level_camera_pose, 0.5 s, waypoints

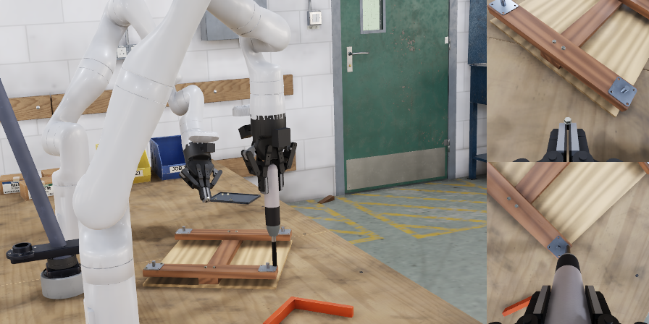R 41 352 1436, 0 100 1, 82 0 58, 32. L -131 478 1843, 16 77 -62, -88 -17 -44, 2. Camera 584, -1 21 98, 100 5 0
R510588609500600501582500558032 L467619711516577438412483456002

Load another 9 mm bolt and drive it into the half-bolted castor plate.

R510586609500600501579499562000 L467619711516577438412483456000
